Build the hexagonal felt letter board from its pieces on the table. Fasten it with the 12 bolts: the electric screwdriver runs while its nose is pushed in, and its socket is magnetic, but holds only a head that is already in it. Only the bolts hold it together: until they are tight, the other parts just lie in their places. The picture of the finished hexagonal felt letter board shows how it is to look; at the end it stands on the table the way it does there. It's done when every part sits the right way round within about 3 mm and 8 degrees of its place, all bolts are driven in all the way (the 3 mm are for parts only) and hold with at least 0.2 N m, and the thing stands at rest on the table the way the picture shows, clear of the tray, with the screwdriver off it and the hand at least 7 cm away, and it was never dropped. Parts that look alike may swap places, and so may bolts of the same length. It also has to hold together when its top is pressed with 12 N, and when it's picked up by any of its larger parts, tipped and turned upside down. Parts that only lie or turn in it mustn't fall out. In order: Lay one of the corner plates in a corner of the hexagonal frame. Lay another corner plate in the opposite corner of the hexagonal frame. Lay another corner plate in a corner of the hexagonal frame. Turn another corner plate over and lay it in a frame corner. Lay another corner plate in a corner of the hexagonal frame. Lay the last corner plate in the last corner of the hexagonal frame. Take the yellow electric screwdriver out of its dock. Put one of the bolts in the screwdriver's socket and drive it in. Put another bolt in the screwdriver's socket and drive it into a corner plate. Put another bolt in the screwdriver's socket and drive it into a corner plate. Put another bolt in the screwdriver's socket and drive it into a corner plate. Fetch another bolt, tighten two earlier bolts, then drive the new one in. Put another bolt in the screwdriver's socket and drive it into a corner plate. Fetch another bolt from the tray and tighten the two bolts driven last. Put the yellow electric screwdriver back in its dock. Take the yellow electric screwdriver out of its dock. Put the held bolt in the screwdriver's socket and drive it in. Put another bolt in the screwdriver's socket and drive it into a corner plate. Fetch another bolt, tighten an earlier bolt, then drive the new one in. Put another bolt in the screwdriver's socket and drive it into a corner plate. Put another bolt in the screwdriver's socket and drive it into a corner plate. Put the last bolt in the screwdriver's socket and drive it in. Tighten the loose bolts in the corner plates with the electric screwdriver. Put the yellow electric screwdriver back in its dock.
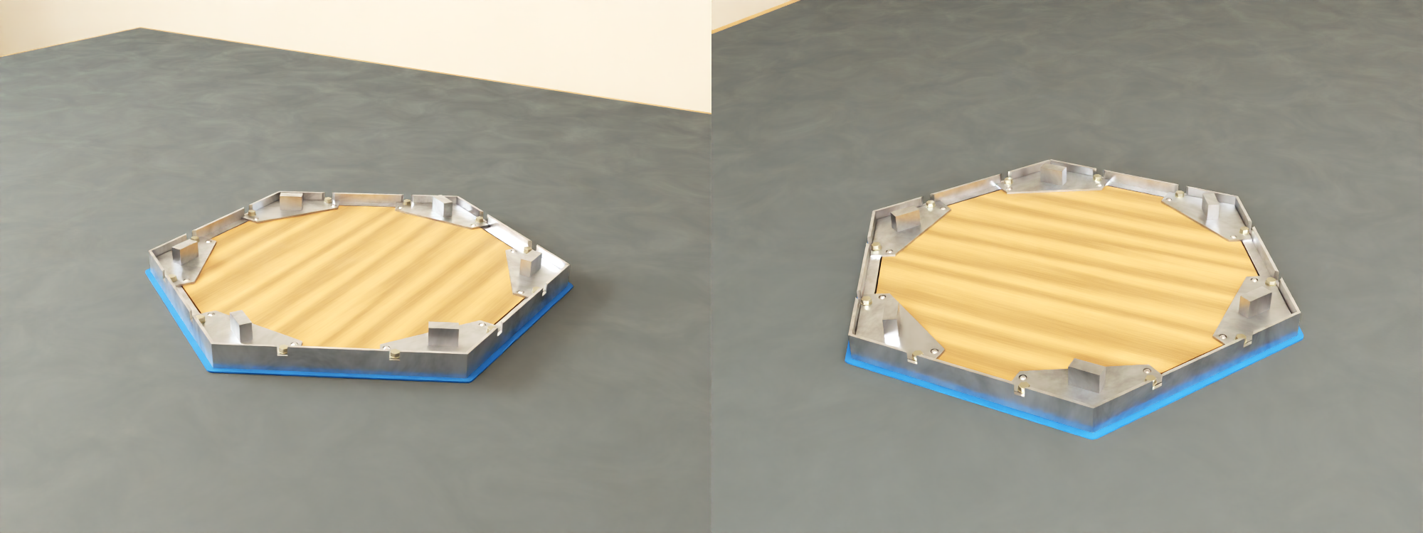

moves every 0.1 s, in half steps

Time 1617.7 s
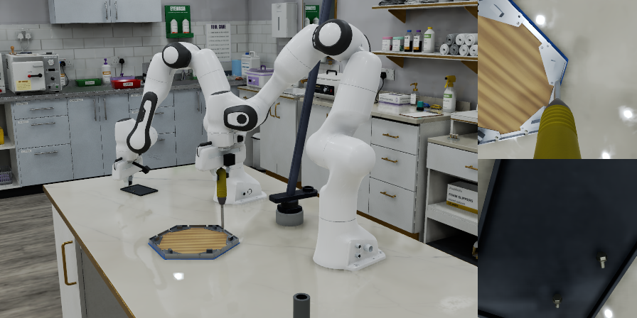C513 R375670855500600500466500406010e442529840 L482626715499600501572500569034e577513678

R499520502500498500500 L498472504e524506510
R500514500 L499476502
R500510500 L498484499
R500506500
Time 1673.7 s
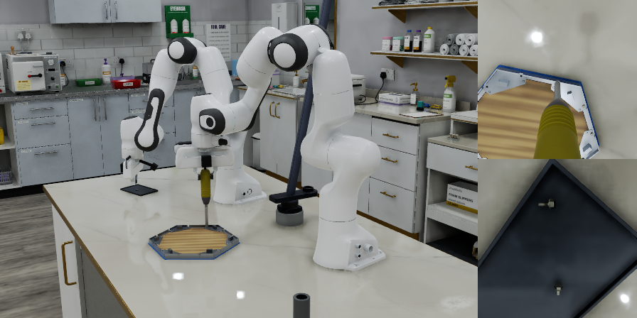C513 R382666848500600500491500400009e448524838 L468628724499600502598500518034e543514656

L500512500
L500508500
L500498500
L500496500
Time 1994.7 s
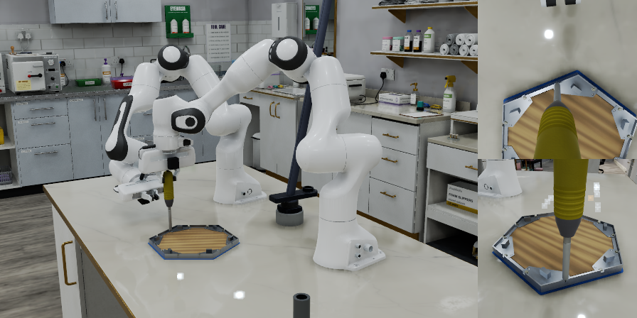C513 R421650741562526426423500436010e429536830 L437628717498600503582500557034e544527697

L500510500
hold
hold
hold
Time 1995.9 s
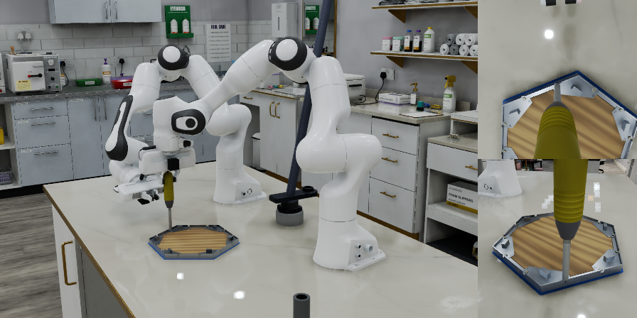C513 R421650741562526426423500436010e429536830 L437629717498600502582500557034e544527698

L500508500
hold
hold
hold
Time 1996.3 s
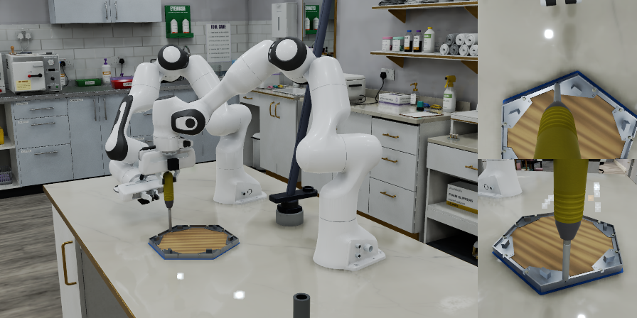C513 R421650741562526426423500436010e429536830 L437629717498600502582500557034e544527698

hold
hold
hold
L502508501
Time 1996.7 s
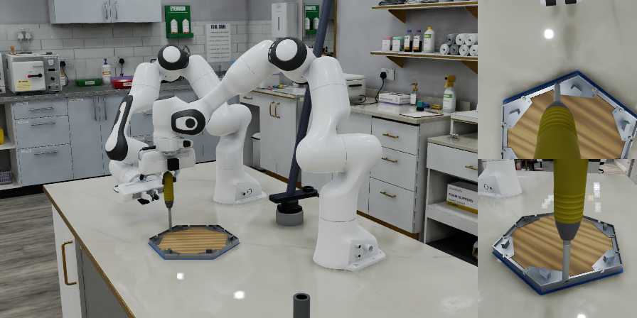C513 R421650741562526426423500436010e429536830 L437629717498600502582500557034e544527698

hold
hold
L501504498
L501500498
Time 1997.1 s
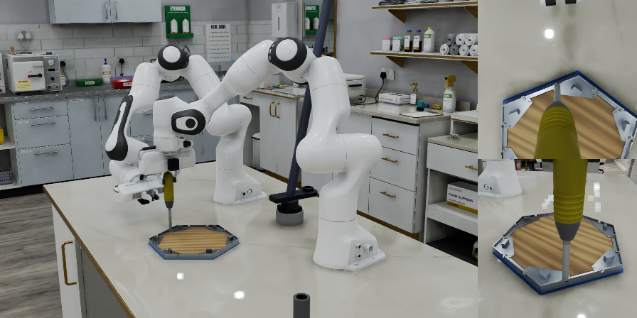C513 R421650741562526426423500436010e429536830 L437629717498600502582500557034e544527698

L501500498
L500500500
L500500500
hold
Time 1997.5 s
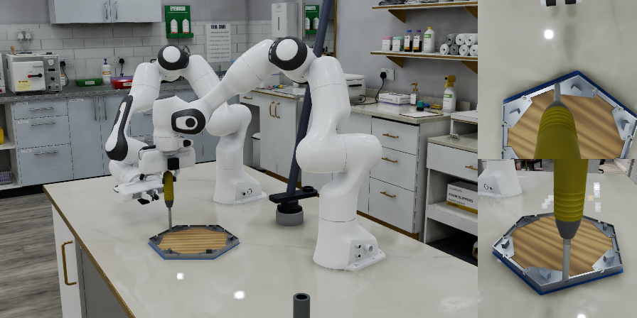C513 R421650741562526426423500436010e429536830 L437628717498600503582500557034e544527698

hold
hold
hold
hold
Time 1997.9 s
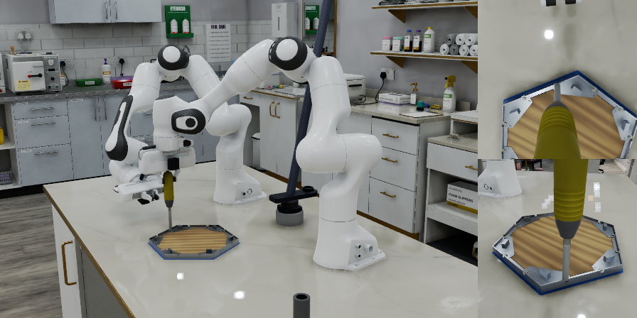C513 R421650741562526426423500436010e429536830 L437628717498600503582500557034e544527698

hold
hold
hold
hold
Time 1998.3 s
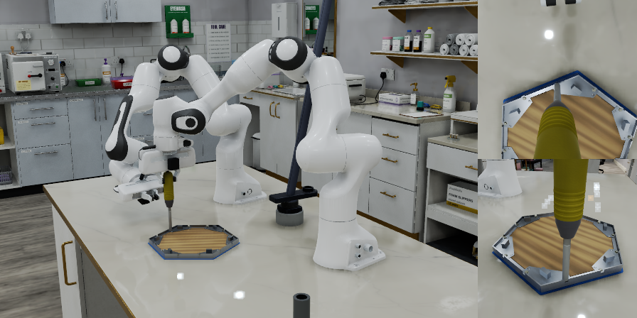C513 R421650741562526426423500436010e429536830 L437628717498600503582500557034e544527697

hold
hold
hold
hold
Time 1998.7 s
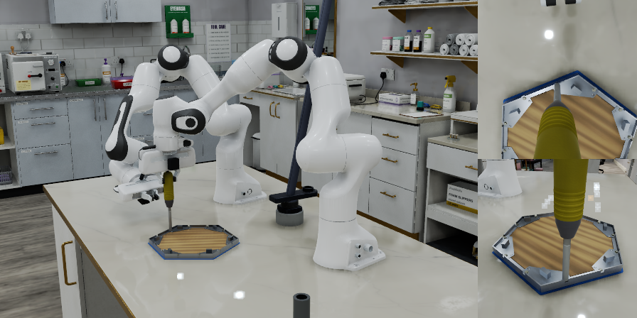C513 R421650741562526426423500436010e429536830 L437628717498600503582500557034e544527697

hold
hold
hold
hold
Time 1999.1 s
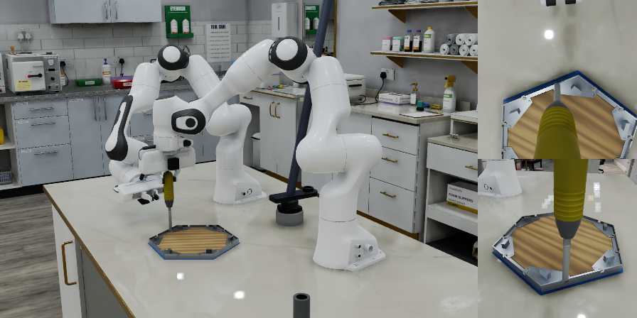C513 R421650741562526426423500436010e429536830 L437628717498600503582500557034e544527697

hold
hold
hold
hold
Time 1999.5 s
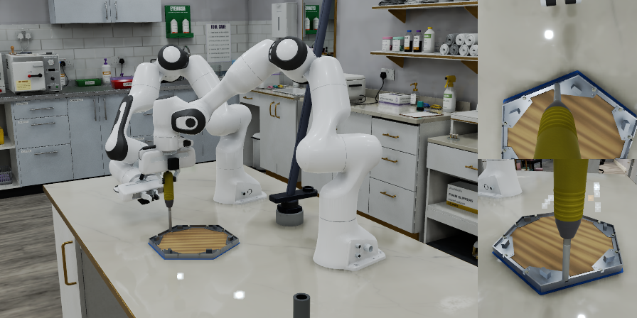C513 R421650741562526426423500436010e429536830 L437628717498600503582500557034e544527697

L500502500
L500504500
L500508500
L500512500
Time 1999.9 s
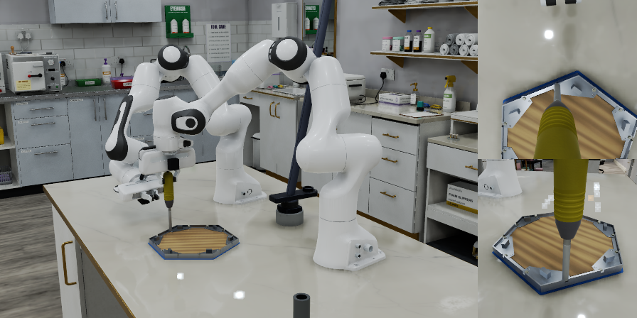C513 R421650741562526426423500436010e429536830 L437629717498600503582500557034e544527698

hold
L500502500
L500498500
L500496500
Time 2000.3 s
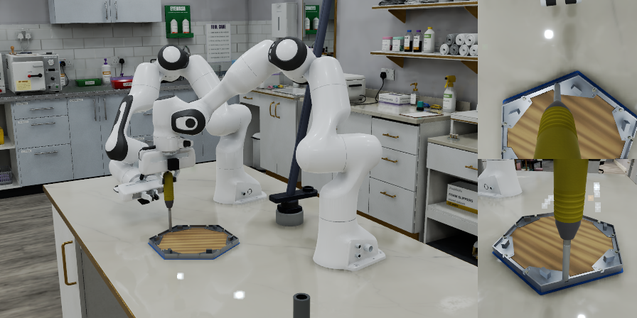C513 R421650741562526426423500436010e429536830 L437629717498600503582500557034e544527698

L500498500
hold
hold
hold
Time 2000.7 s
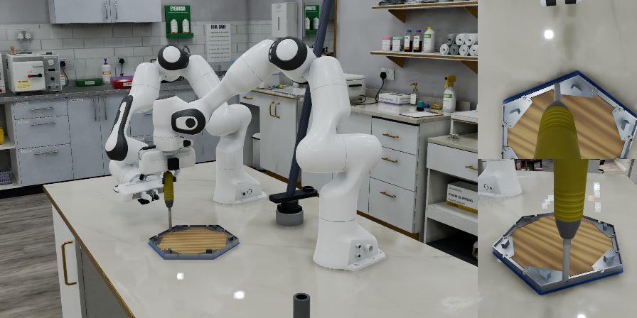C513 R421650741562526426423500436010e429536830 L437629717498600503582500557034e544527698

hold
hold
hold
hold
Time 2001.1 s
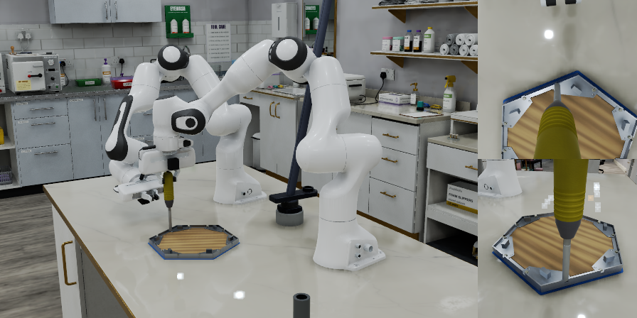C513 R421650741562526426423500436010e429536830 L437629717498600503582500557034e544527698

hold
hold
hold
hold
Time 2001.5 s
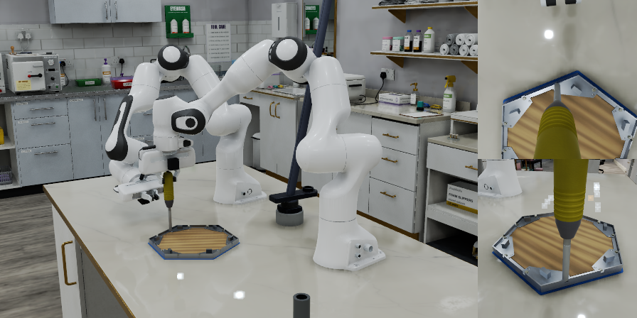C513 R421650741562526426423500436010e429536830 L437629717498600503582500557034e544527698

hold
hold
hold
hold
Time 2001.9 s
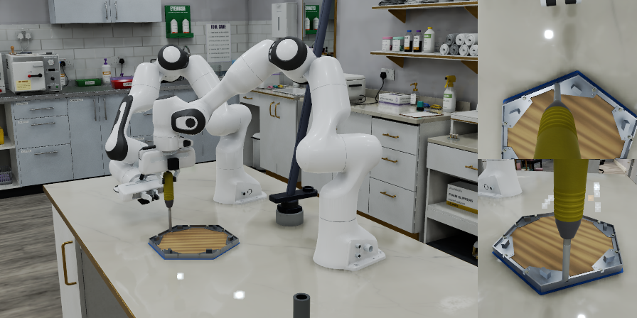C513 R421650741562526426423500436010e429536830 L437629717498600503582500557034e544527698

hold
hold
hold
hold
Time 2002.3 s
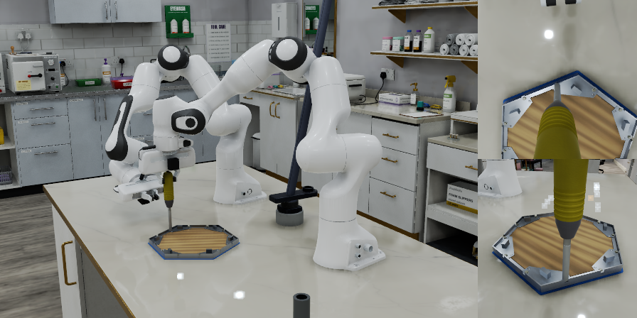C513 R421650741562526426423500436010e429536830 L437629717498600503582500557034e544527698

hold
hold
hold
L500502500
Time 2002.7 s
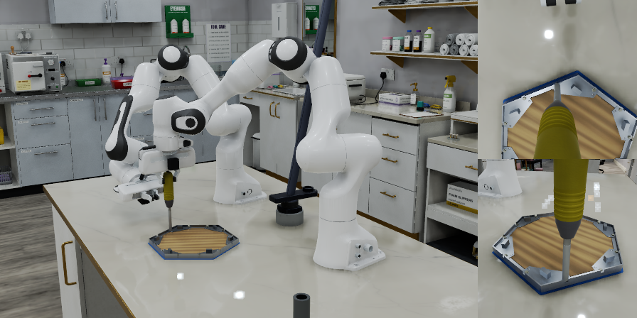C513 R421650741562526426423500436010e429536830 L437629717498600503582500557034e544527698

L500508500
L500512500
L500506500
L500496500
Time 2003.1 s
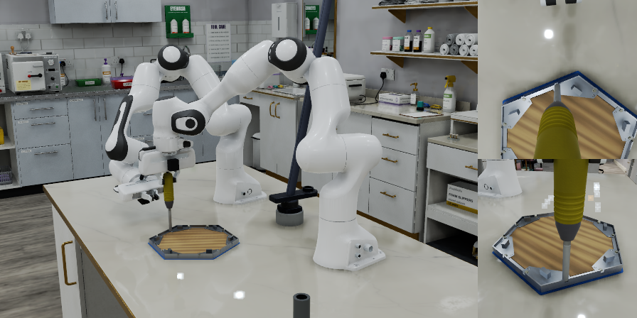C513 R421650741562526426423500436010e429536830 L437629717498600503582500557034e544528698

hold
L502500501
hold
hold
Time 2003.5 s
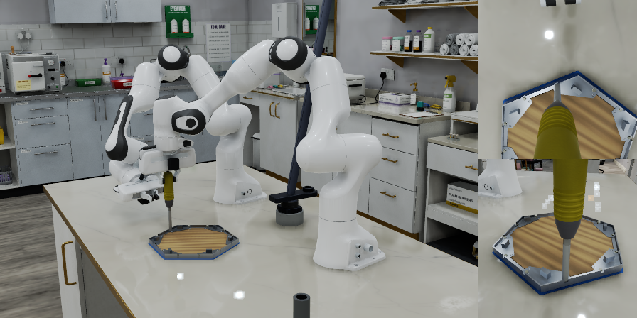C513 R421650741562526426423500436010e429536830 L437629717498600503582500557034e544527698

hold
hold
hold
hold
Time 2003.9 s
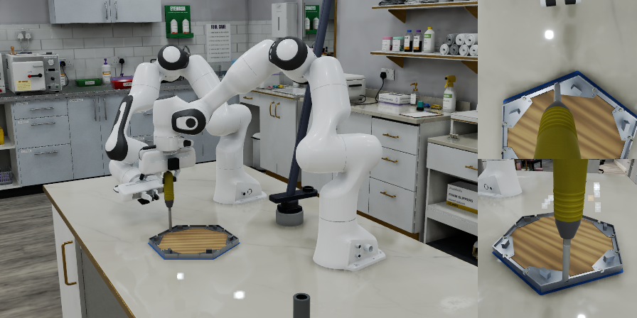C513 R421650741562526426423500436010e429536830 L437629717498600503582500557034e544527698

hold
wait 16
L500506500
L500512500
L500508500
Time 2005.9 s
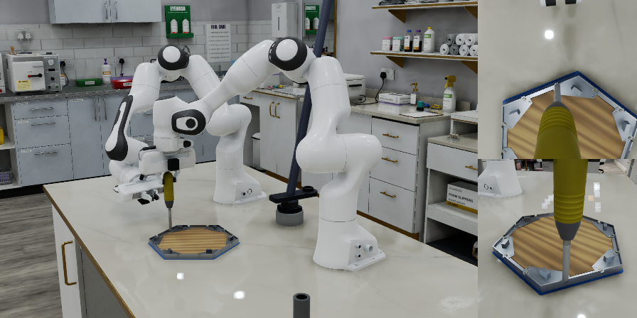C513 R421650741562526426423500436010e429536830 L437629717498600503582500557034e544528698

L500498500
L501494498
L500498500
L500498500
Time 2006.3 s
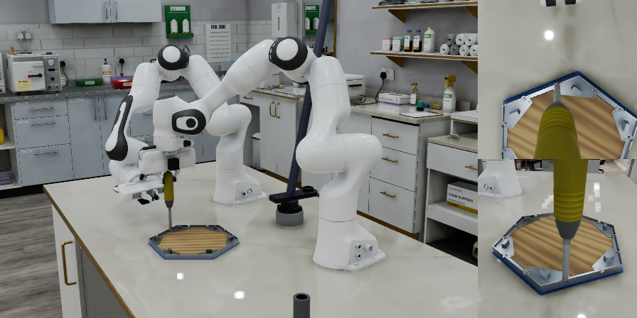C513 R421650741562526426423500436010e429536830 L437629717498600503582500557034e544527698

hold
hold
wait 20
L500502500
L500510500
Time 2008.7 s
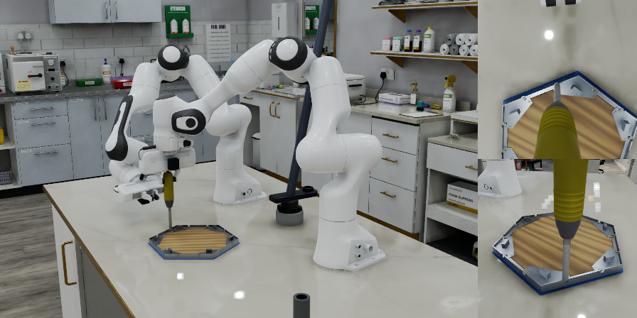C513 R421650741562526426423500436010e429536830 L437629717498600503582500557034e544527698

hold
L500502500
L500496500
L502498501
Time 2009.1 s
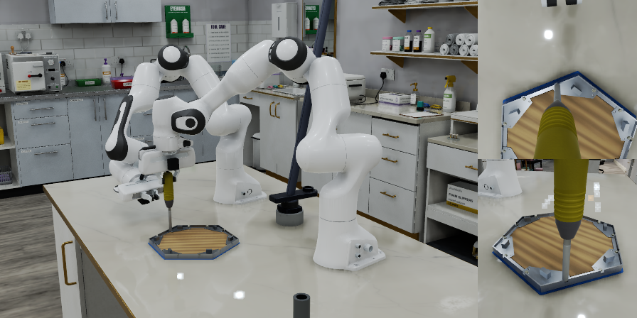C513 R421650741562526426423500436010e429536830 L437629717498600503582500557034e544527698

hold
hold
hold
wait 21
L500506500
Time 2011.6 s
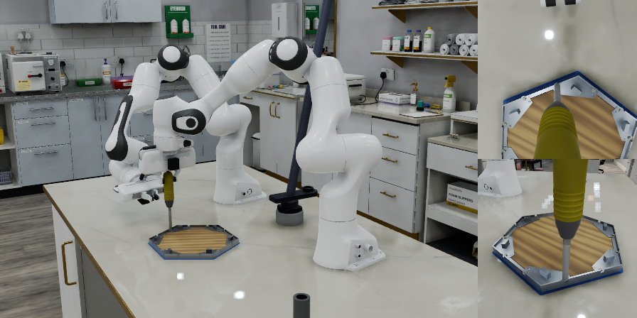C513 R421650741562526426423500436010e429536830 L437629717498600503582500557034e544527698

L500512500
L500508500
L500498500
L500496500
